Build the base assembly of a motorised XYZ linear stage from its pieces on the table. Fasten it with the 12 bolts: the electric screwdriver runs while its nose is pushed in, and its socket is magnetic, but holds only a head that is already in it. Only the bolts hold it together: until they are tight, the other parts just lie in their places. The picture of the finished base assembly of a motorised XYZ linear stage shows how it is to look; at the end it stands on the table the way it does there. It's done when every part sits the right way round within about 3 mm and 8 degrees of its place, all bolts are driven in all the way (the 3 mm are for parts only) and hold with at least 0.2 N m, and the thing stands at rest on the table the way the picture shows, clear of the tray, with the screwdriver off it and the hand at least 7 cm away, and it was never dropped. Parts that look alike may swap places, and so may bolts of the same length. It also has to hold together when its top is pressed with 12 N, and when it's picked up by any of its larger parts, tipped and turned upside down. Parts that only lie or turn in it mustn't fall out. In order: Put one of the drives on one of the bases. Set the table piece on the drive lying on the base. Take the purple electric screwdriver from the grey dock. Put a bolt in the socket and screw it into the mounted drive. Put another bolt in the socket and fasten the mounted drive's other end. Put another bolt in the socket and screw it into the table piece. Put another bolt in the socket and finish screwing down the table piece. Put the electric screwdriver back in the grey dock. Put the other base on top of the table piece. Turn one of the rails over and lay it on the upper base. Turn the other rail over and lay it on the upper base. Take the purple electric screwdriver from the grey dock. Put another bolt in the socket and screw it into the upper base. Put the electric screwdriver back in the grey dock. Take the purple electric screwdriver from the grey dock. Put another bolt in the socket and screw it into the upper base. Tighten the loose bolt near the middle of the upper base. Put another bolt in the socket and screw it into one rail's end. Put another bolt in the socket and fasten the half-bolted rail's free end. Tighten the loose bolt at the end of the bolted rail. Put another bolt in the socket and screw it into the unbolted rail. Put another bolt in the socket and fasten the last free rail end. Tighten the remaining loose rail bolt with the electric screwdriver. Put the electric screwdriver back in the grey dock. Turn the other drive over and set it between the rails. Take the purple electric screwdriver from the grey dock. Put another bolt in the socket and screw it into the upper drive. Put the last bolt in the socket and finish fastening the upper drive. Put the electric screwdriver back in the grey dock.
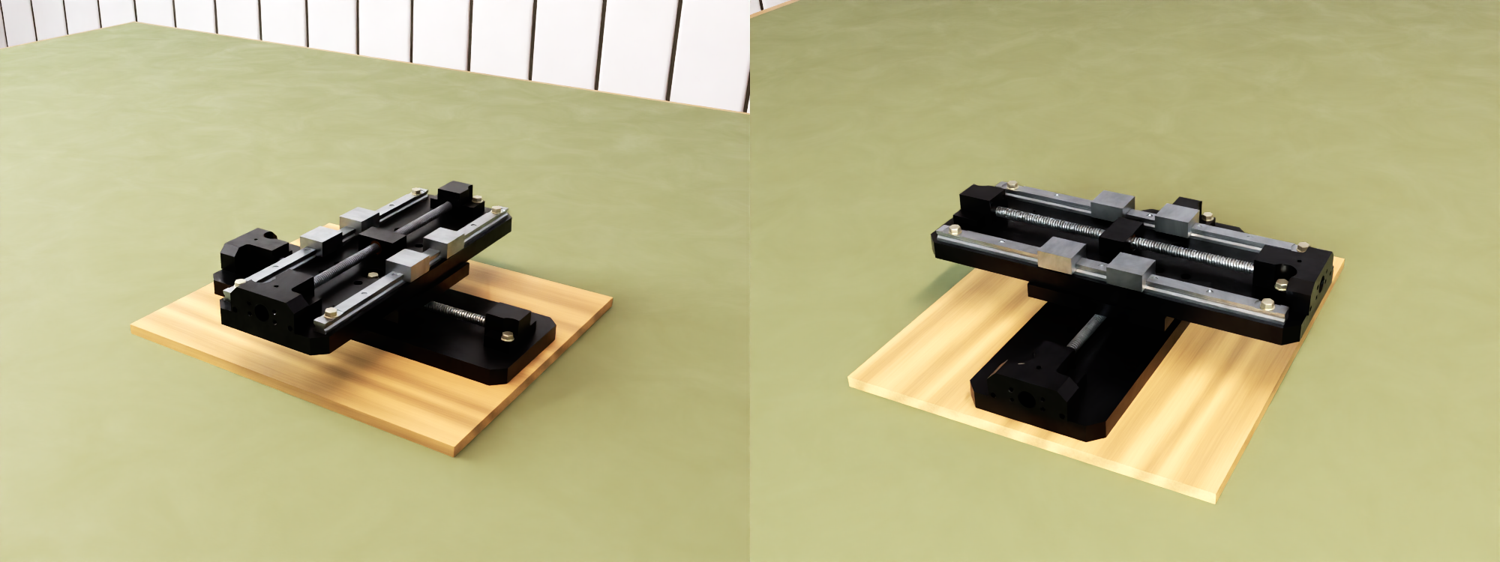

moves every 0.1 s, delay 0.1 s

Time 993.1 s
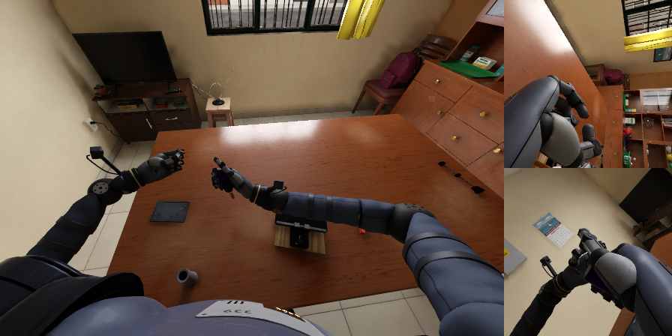C550 R467601316409489460463477590000t565596578i521546586m505542581r489540577l471547575e591593288 L443595342597480516505454412000t518462602i519444603m506457571r490460563l479461557e379601234 E509550

R536498462509483512500l500499499 L469529496501512525500t501492498i501506500m500500497r500500497l500500498
R536499463508483512500r500500496 L470529496502511525500t500494497m500500497r500500497l500500498
R535500464508482513500 L471530495503511526500t498509504i498493505m500500506r500500503l500500502e486477509
R534499463507483513500l500499498 L473530495504511526500
R531498464506484513500r500500495 L474530496505511525500
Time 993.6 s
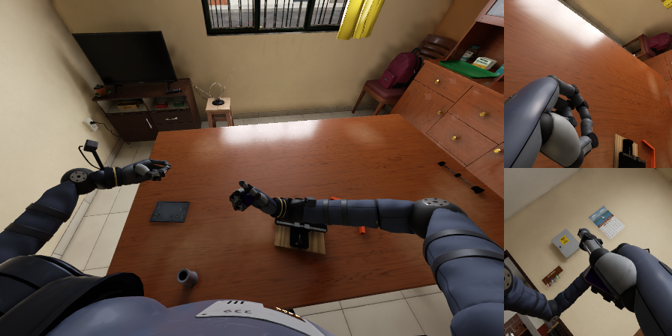C550 R485600297426480436447457574000t565596578i521545586m505542581r489540577l471546575e598587287 L428610339598522498507458410000t519458603i520447604m507457567r490460559l479461554e371590238 E509550

R528499467505485512500 L473531495505511524500t500503501i499498501r500500502l500500502
R523499474504488510500m500500494 L473531494506511524500i499500500r500500502
R515499483503491506500i500499494 L474531495508511524500r500500502l500500502
R509499491502495504500 L475531495509511524500r500500502l500500502
L474532494510511524500e498494495
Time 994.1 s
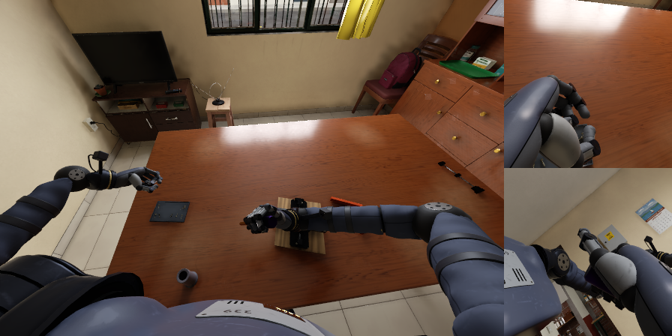C550 R501599280450473417442440555000t565596578i521545586m505542581r489540576l471545575e600588285 L411631336573567483504472404003t517466606i518440608m506457574r490460565l479461558e368584241 E509550

R501500499 L474532493511511523500
Rr500500495 L474532493512511522500
L475531492512510521500
L477528493512509519500
L482522494510507515500
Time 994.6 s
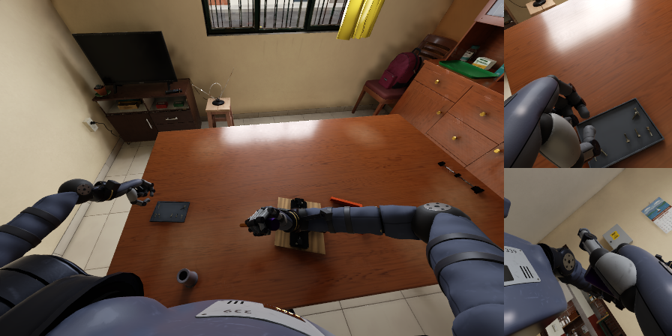C550 R502600279452473416442439553000t565596578i521545585m505541581r489539576l471545575e600588285 L396649332535593489492491401003t518466606i518440608m507457574r490460566l479461559e369585236 E509550

L488514496506505510500
L494507498503503505500
L497503500502501502500
hold
hold
